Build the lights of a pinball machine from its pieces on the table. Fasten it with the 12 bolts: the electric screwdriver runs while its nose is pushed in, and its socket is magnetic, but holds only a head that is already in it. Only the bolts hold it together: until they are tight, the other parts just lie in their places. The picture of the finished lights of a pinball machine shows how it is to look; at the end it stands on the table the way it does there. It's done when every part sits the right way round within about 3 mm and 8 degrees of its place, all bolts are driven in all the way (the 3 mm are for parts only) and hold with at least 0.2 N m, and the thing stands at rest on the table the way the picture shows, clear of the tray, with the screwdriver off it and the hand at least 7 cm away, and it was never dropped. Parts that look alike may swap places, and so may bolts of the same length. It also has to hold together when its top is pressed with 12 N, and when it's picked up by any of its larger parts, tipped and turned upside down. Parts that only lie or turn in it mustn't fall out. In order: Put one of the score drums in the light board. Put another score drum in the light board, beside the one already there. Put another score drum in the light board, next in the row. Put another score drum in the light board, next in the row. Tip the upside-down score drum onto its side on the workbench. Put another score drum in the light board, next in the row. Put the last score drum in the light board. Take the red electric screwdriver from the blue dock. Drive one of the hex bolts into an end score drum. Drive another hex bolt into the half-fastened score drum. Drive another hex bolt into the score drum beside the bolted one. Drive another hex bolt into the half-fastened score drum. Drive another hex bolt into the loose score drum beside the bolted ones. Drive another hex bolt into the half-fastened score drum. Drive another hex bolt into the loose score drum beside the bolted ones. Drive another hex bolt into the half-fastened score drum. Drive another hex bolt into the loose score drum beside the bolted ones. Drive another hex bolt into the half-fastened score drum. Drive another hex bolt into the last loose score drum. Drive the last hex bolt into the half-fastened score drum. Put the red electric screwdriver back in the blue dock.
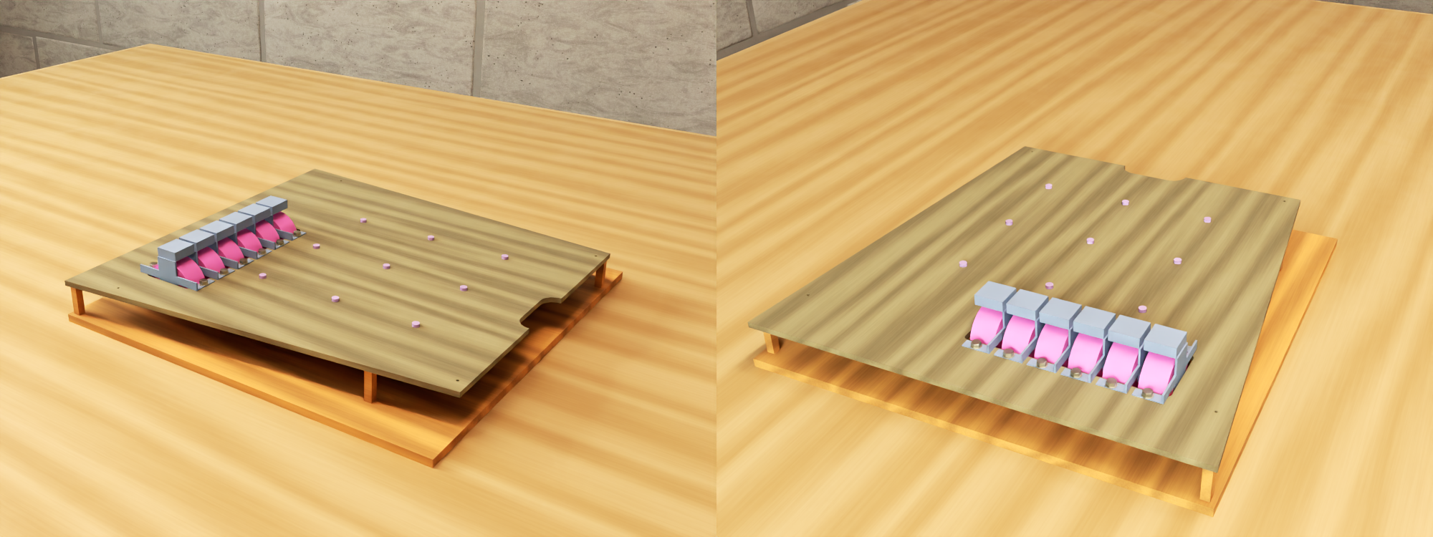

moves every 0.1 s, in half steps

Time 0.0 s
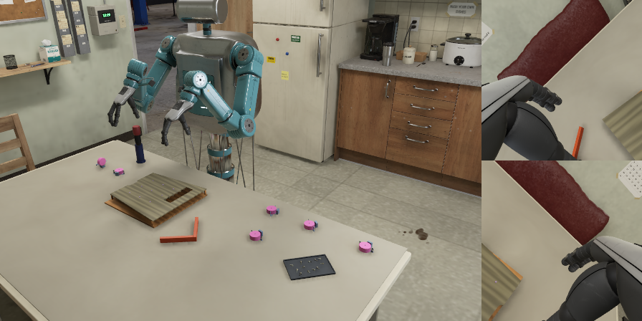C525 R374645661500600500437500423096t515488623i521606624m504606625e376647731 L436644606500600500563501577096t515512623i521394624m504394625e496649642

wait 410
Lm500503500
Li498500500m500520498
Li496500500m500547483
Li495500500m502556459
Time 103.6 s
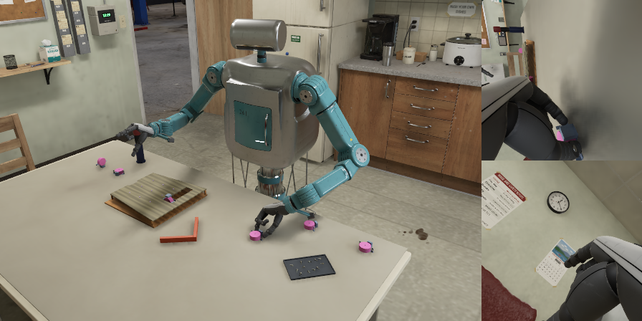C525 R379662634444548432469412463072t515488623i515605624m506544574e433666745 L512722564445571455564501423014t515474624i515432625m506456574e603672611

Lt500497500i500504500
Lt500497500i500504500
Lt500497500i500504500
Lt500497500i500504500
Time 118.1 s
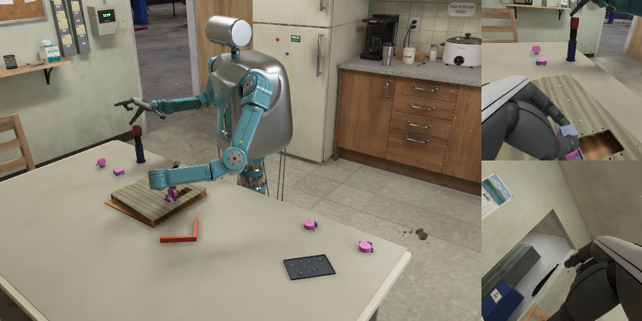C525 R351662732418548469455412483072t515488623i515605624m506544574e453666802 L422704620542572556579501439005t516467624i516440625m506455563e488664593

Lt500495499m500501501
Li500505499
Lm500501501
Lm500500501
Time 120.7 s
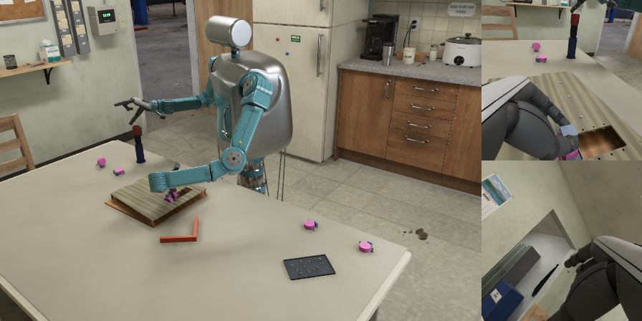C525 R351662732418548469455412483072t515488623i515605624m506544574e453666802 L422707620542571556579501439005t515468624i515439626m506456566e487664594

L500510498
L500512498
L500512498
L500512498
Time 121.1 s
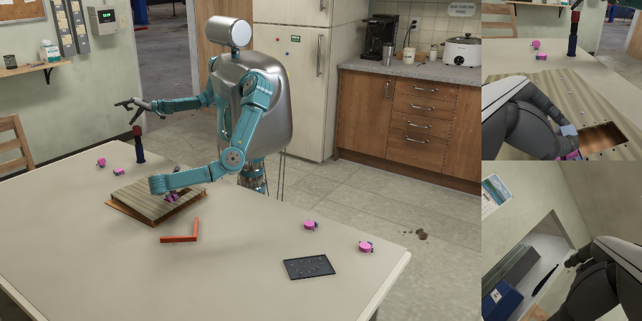C525 R351662732418548469455412483072t515488623i515605624m506544574e453666802 L422709620542572556579501439005t515468624i515439626m506456566e487665595

L500512498
L500512498
L500508500
hold
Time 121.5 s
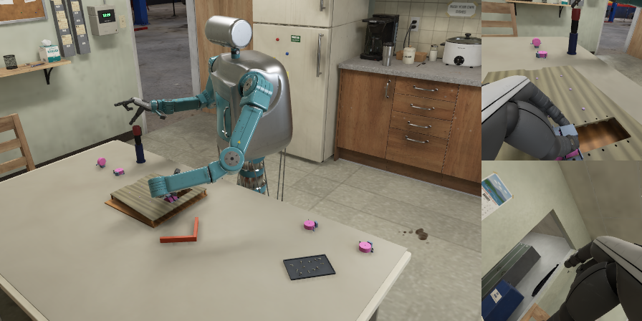C525 R351662732418548469455412483072t515488623i515605624m506544574e453666802 L422711620542572556580501439005t515468624i515439626m506456566e486665595

hold
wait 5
Lt501496498
hold
Lt501496499
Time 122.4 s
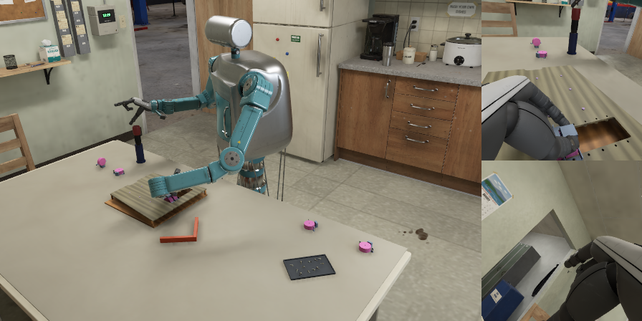C525 R351662732418548469455412483072t515488623i515605624m506544574e453666802 L422711620542572556580500439005t516468624i515439626m506456566e486665595

hold
hold
hold
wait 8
L498502500502498500500
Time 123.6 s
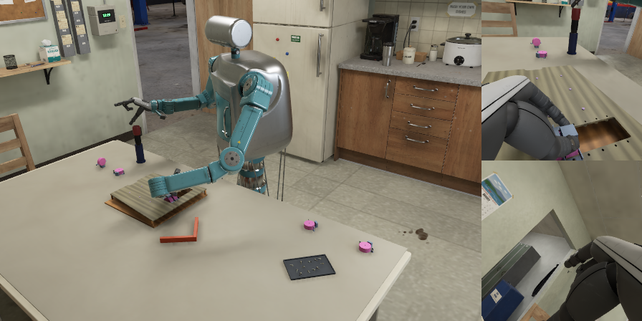C525 R351662732418548469455412483072t515488623i515605624m506544574e453666802 L422711620542572556580500439005t516468624i515439626m506456566e486665595

hold
L498502500
L498502500t500495499
L498502500500500498500
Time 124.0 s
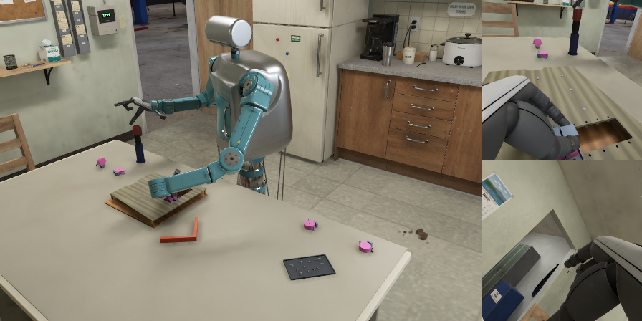C525 R351662732418548469455412483072t515488623i515605624m506544574e453666802 L422712620542571557580501440004t516467624i516441625m506456566e486665596

Lt500495499i501505499
hold
Li501504499
Lt500496499
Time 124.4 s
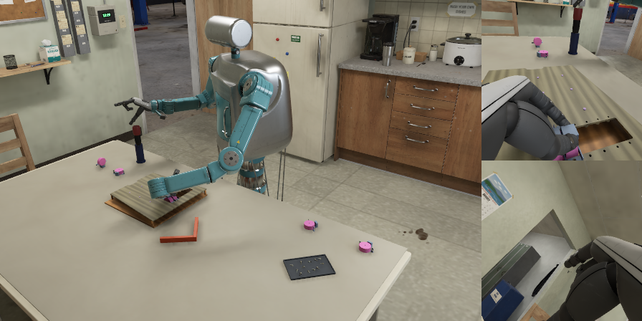C525 R351662732418548469455412483072t515488623i515605624m506544574e453666802 L422712620542571557580500440001t516465624i516443625m506456566e485665596

hold
Li500504499
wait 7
Lt501496499
hold
hold
hold
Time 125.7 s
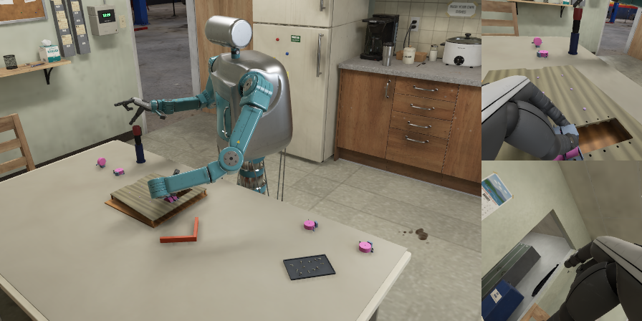C525 R351662732418548469455412483072t515488623i515605624m506544574e453666802 L422712620542571557580500440001t516465624i516443625m506456566e485665596

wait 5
Lt500497499i500503499
Lt500499500i500501500
Lt500501500i500499500
Lt500501500i500499500
Lt500502500i500498500
Lt500503500i499497500
Lt500506500i499493500m500500501
Lt500506500i500492500m500501504
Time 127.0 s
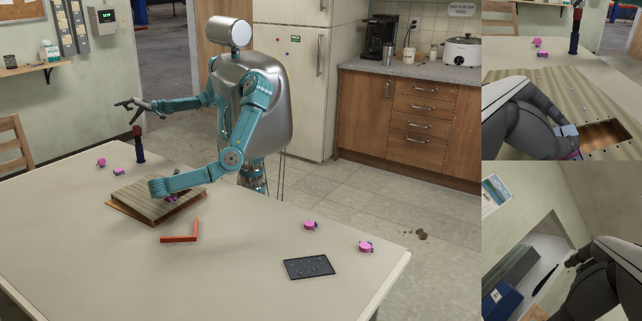C525 R351662732418548469455412483072t515488623i515605624m506544574e453666802 L422712620542571557580500440007t516469624i515439625m506456566e485665596

Lm500501505
Li500496500m500500505
Lt500501500m500500504
Lm500500503
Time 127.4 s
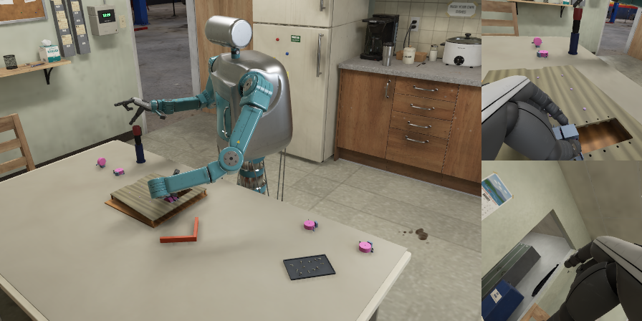C525 R351662732418548469455412483072t515488623i515605624m506544574e453666802 L422712620542571557580500440014t515473624i515432625m506457573e485665596

Lm500500502
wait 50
L497492496
L494478491t500502500i500499500
L492464487t500504500i500497500
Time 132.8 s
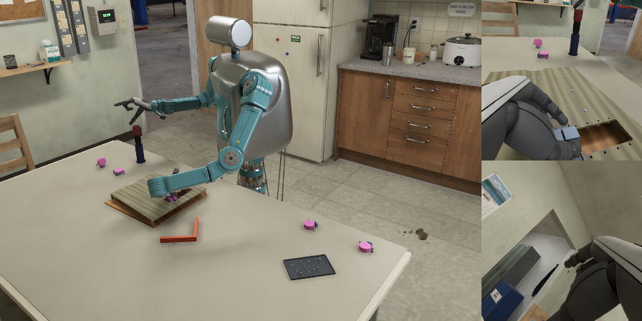C525 R351662732418548469455412483072t515488623i515605624m506544574e453666802 L421710619542571557580500440015t515474624i515432625m506457574e485664595

L492454489
L503454495499504506500
L520460501495510517500
L535474502492516526500
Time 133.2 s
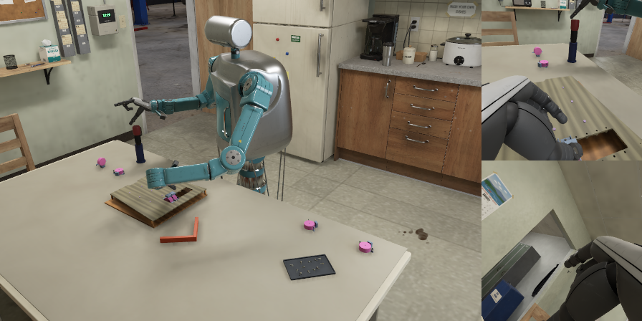C525 R351662732418548468455412483072t515488623i515605624m506544574e453666802 L422701618540574554578504437019t515477624i515429625m506457574e488663592

L541488503491518530500
L541496505491520530500
L541498505491520530500
L543498503493520530500
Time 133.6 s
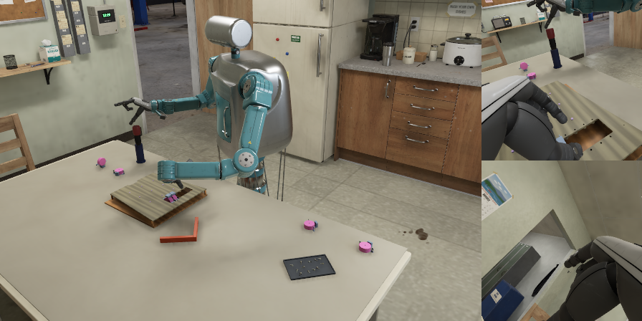C525 R351662732418548468455412483072t515488623i515605624m506544574e453666802 L430699618528586543566515427019t515477624i515429625m506457574e500664589

L543500503493520530500
L541500503491518530500
L541498503491518530500
L543498503491520530500
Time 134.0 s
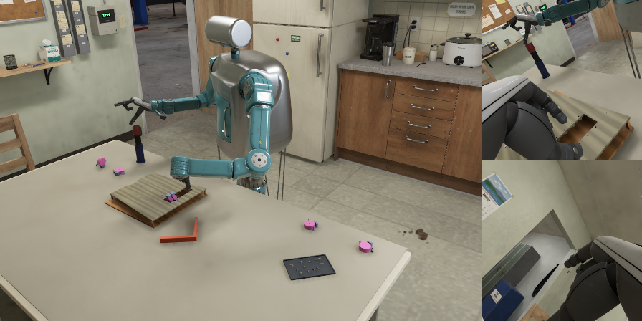C525 R351662732418548468455412483072t515488623i515605624m506544574e453666802 L439699618513593534551523417019t515477624i515429625m506457574e512664587

L543500505491520530500
L543500505491520530500
L543500503491518530500
L543500503491518530500
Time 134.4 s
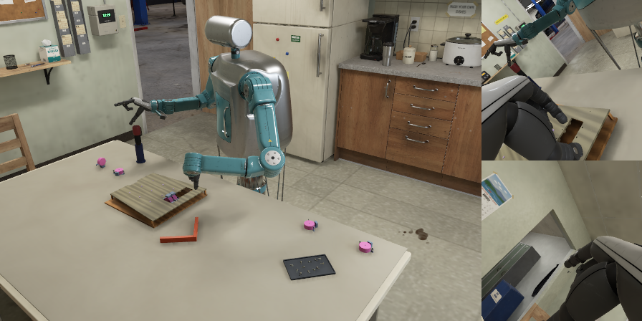C525 R351662732418548468455412483072t515488623i515605624m506544574e453666802 L447699618495596527533527409019t515477624i515429625m506457574e524662587

L543500505491520530500
L543500503491520530500
L543500501491520530500
L545502501491520530500
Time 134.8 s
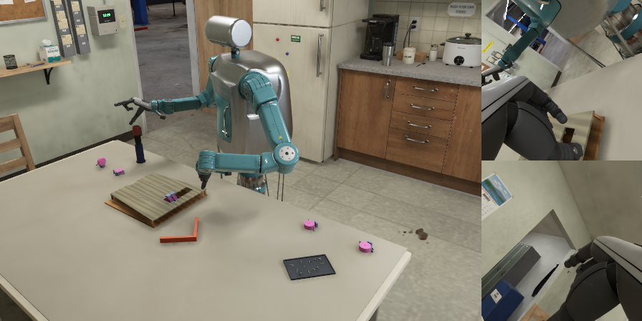C525 R351662732418548468455412483072t515488623i515605624m506544574e453666802 L456699619477595522513525404019t515477624i515429625m506457574e537659588

L545504503491518530500
L545504503491518530500
L543502503491520530500
L543502503491520530500
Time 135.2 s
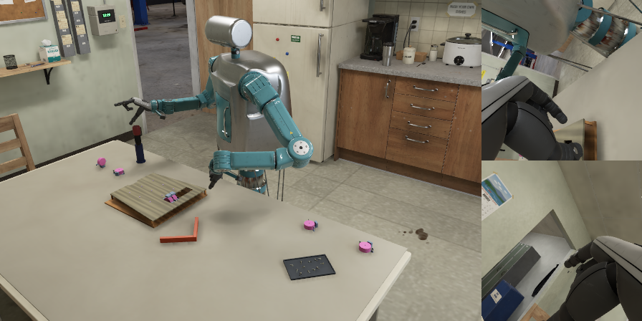C525 R351662732418548468455412483072t515488623i515605624m506544574e453666802 L465699619458589520494519402019t515477624i515429625m506457574e549656592

L543504501491518530500
L540504499491518530500
L540504499489520530500
L540504499491520530500
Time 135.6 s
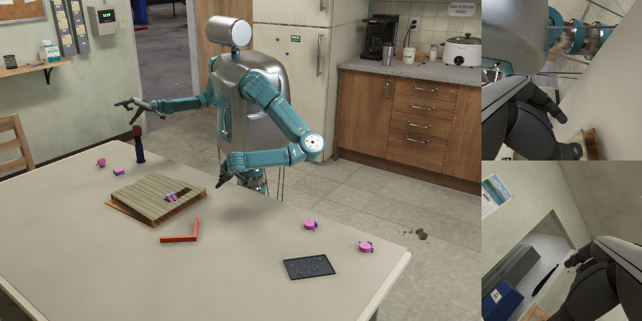C525 R351662732418548468455412483072t515488623i515605624m506544574e453666802 L473700619442579521477509403019t515477624i515429625m506457574e560654600

L539502502491518528500
L529500501493512519500
L512500500497506509500
hold
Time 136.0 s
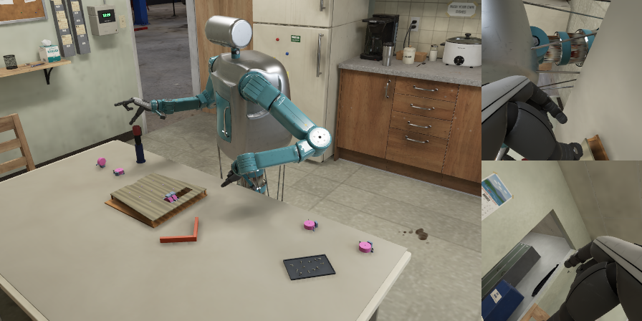C525 R351662732418548468455412483072t515488623i515605624m506544574e453666802 L479699619433570523468501405019t515477624i515429625m506457574e566652607

hold
hold
hold
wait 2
B498504505
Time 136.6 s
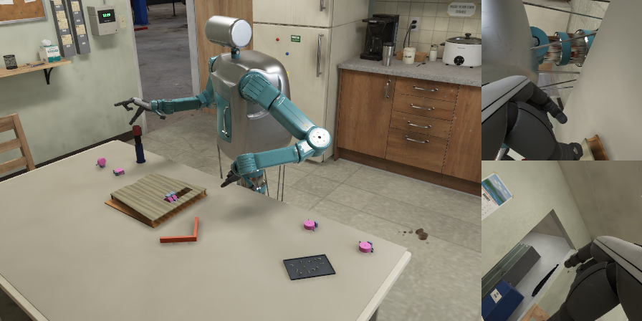C525 R351662732418548469455412483072t515488623i515605624m506544574e453666802 L479700619433570523468501405019t515477624i515429625m506457574e566652606

B493515517
B487529533
B481541546
B478548554
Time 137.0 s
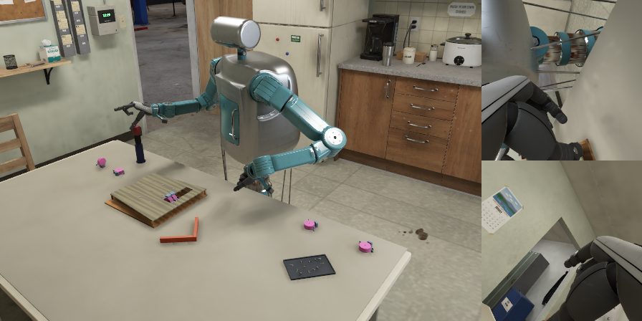C525 R357662709421548461457412479072t515488623i515605624m506544574e453666789 L495700608431571517476501403019t515477624i515429625m506457574e583652603

B477548555
B479544551
B484535540
B490522526
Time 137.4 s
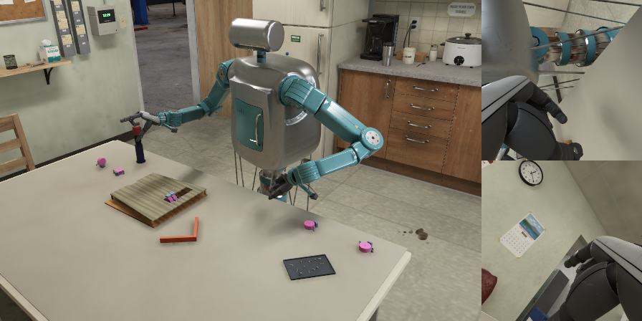C525 R375661672428548450461412473072t515488623i515605624m506544574e456666765 L526700593429570507492501400019t515477624i515429625m506457574e613652602

B496509512
B498509512
B497522525
B494538542
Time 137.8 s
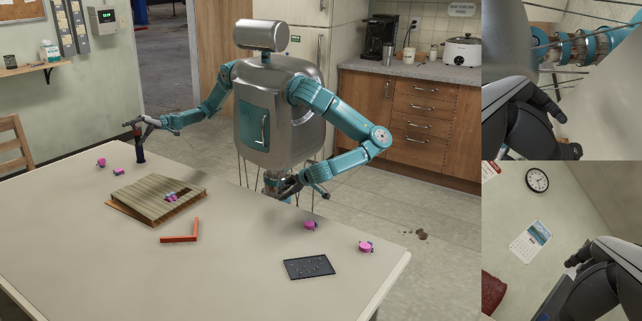C525 R379662660431548445462412471072t515488623i515605624m506544574e457666756 L535699590429571502497500400019t515477624i515429625m506457574e623652602

B491550554
B490554558
B491551555
B492542546
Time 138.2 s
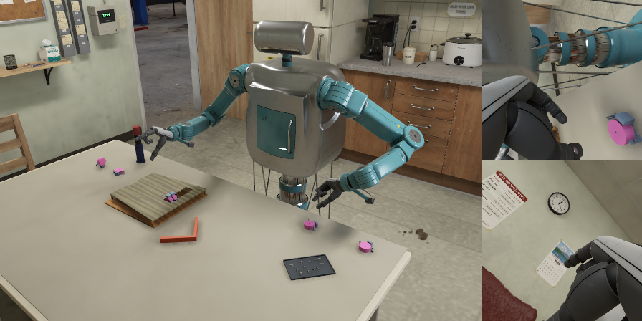C525 R403662618441548435468412465072t515488623i515605624m506544574e462666727 L568700575430570491514501401019t515477624i515429625m506457574e652652603

B495529533
B498513516
hold
hold
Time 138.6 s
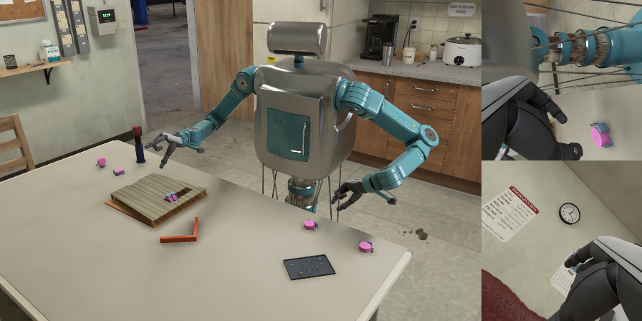C525 R413662604445548431470412463072t515488623i515605624m506544574e465666717 L581700572430570486520501402019t515477624i515429625m506457574e662652605

hold
hold
hold
hold
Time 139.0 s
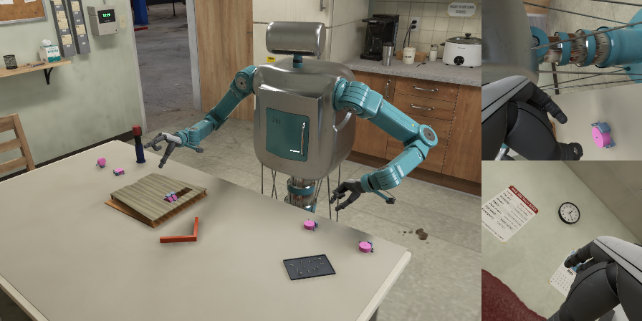C525 R412662605445548431470412463072t515488623i515605624m506544574e465666717 L580700572430570486520501402019t515477624i515429625m506457574e662652605

hold
hold
hold
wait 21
L498504502
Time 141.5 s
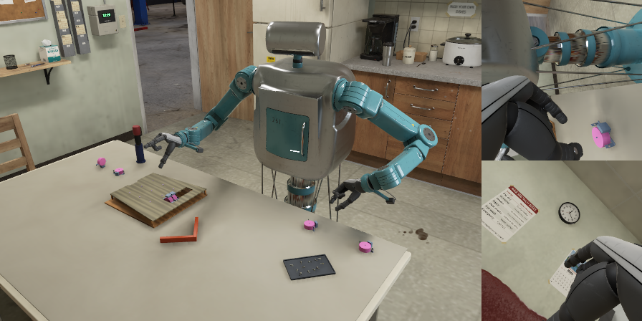C525 R412662605445548431470412463072t515488623i515605624m506544574e465666717 L580700572430570486520501402019t515477624i515429625m506457574e662652605

L491518510
L483538519
L474558527
L467570530
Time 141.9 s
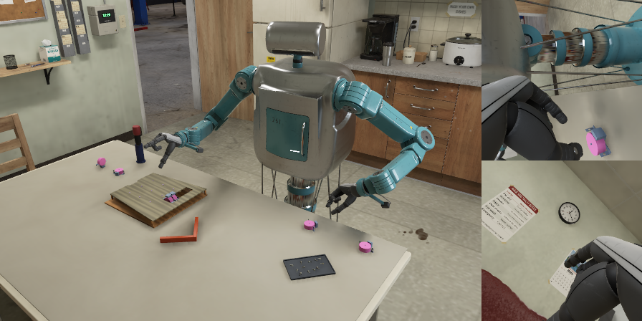C525 R412662605445548431470412463072t515488623i515605624m506544574e465666717 L577707576430570486520501402019t515477624i515429625m506457574e659656607

L462562517
L466546502
L481524497
L494506499
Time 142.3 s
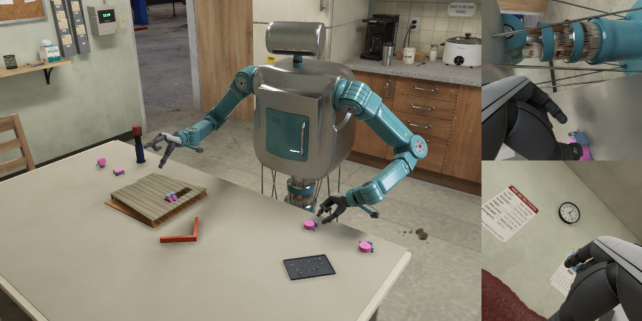C525 R412662605445548431470412463072t515488623i515605624m506544574e465666717 L570717578430570486520501402019t515477624i515429625m506457574e654662606

L500500500
hold
hold
hold
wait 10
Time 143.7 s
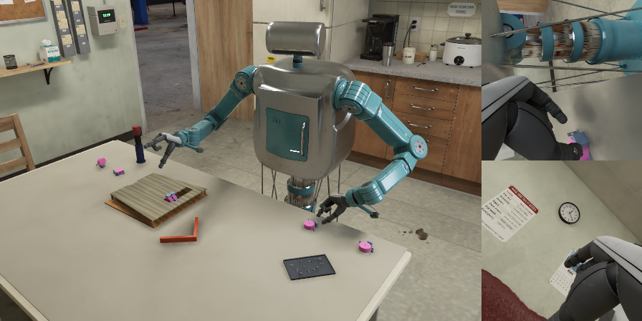C525 R412662605445548431470412463072t515488623i515605624m506544574e465666717 L570717578430570486520501402019t515477624i515429625m506457574e654662606

L496504499
L487512496
L481520495498500500500
L479520495
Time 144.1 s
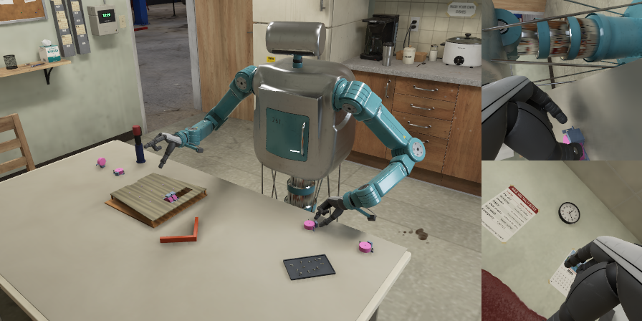C525 R412662605445548431470412463072t515488623i515605624m506544574e465666717 L567720577430570486520500402019t515477624i515429625m506457574e652664605

L483516495
L489512496
L494508499
hold
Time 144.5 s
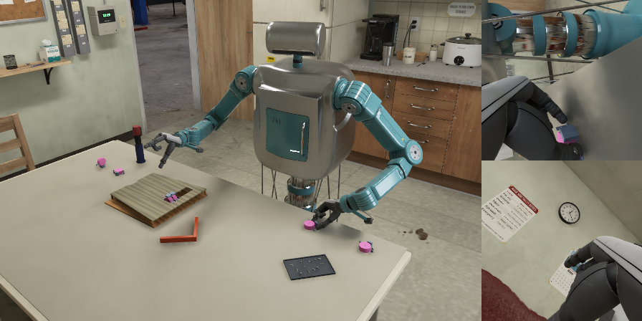C525 R412662605445548431470412463072t515488623i515605624m506544574e465666717 L565723576430570486520500402019t515477624i515429625m506457574e650666604

hold
Lt500498500i500502500
Lt500496500i500505500
Lt500496500i500505500
Lt500496500i500505500
Lt500497500i500505500
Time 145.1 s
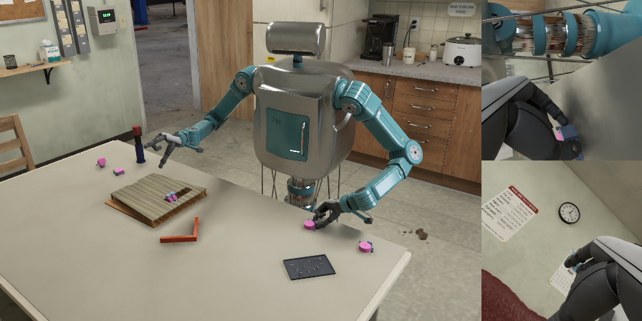C525 R412662605445548431470412463072t515488623i515605624m506544574e465666717 L565723576430570486520500402013t515473624i515434626m506457574e650666604

Lt500497500i500505500
Lt499497500i500506500
Lt500497500i501506500
Lt500497500i501506500
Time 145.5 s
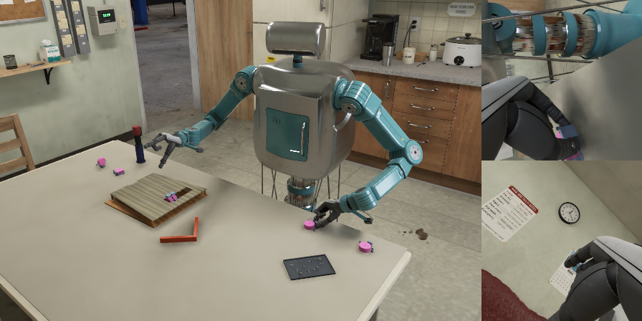C525 R412662605445548431470412463072t515488623i515605624m506544574e465666717 L565723576430570486520500402007t515470624i516440626m506457574e650666604

Lt500499500i500503499
Lt501494498i501507497m500500499
Lt501489497i502511496m500500497
Lt501487496i502512496
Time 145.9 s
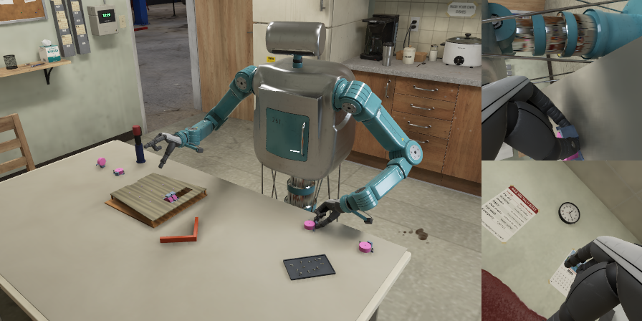C525 R412662605445548431470412463072t515488623i515605624m506544574e465666717 L565723576430570486520500402006t515470624i516442625m506456573e650666604

Lt501487496m500500497
Li502512496m500500497
Lm500500497
Lm500500497
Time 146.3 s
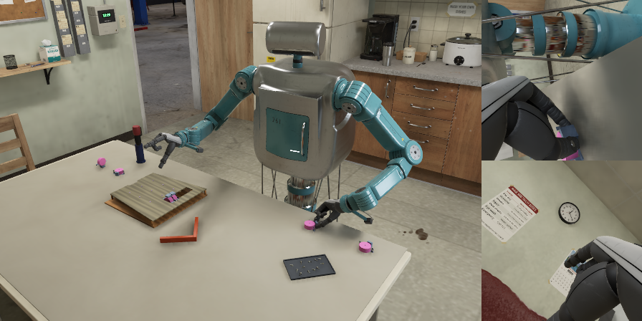C525 R412662605445548431470412463072t515488623i515605624m506544574e465666717 L565723576430570486520500402005t515469624i516442626m506456569e650666604

Lt501488497m500500497
Lm500500497
Lm500500497
Lm500500497
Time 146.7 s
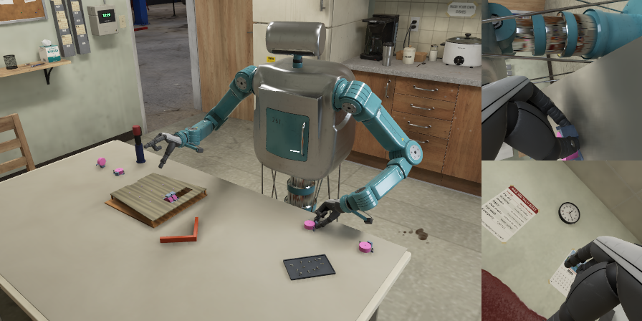C525 R412662605445548431470412463072t515488623i515605624m506544574e465666717 L565723576430570486520500402005t515469624i517442625m506456565e650666604

Lm500499498
Lm500499498
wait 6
Lt502487497
hold
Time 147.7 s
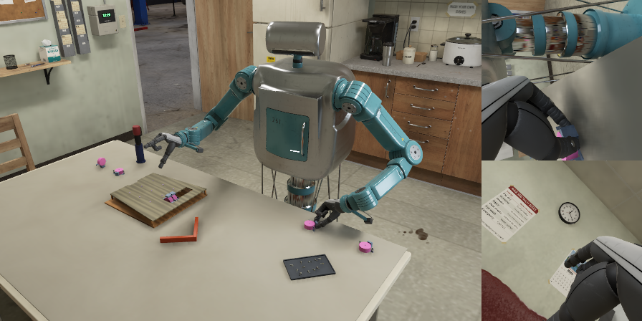C525 R412662605445548431470412463072t515488623i515605624m506544574e465666717 L565723576430570486520500402006t516469624i517442625m506455563e650666604

Lt502487496
hold
hold
hold
hold
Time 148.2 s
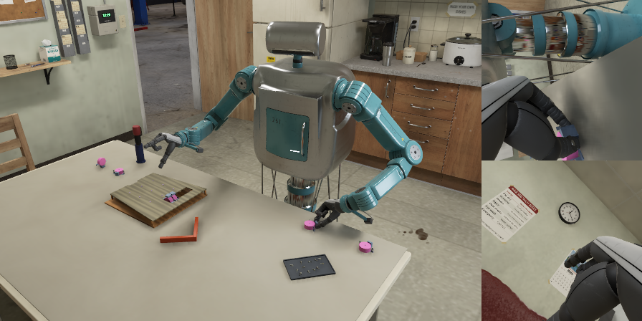C525 R412662605445548431470412463072t515488623i515605624m506544574e465666717 L565723576430570486520500402005t516469624i516442626m506455563e650666604

hold
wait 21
L500490500
L500470500
L500450498502500500500
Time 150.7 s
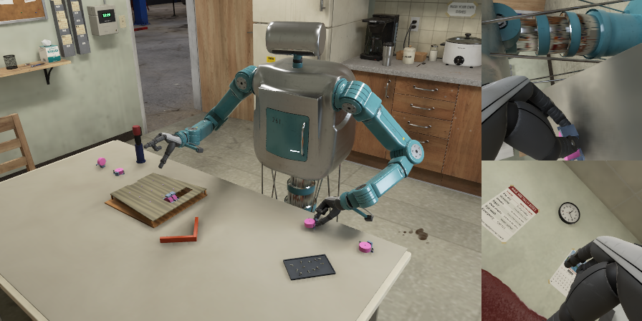C525 R412662605445548431470412463072t515488623i515605624m506544574e465666717 L565718576430570486520500402005t516469624i517442626m506455563e651665604

L498440498
L491438495507496495500
L480442489519488491500
L471448485526484487500
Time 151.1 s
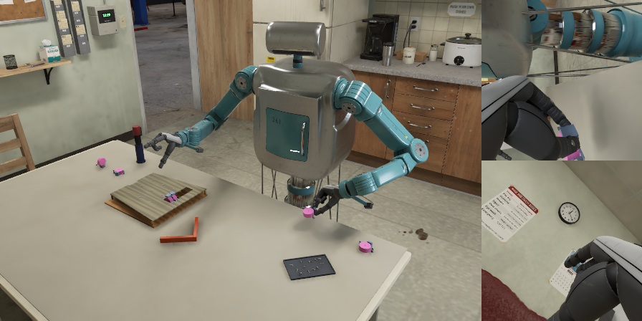C525 R413662605445548431470412463072t515488623i515605624m506544574e465666717 L562706575435575489526508404005t516469624i517442626m506455563e653663599

L471458485528484485500
L471466485528484485500
L469470483530482485500
L467474483530482483500
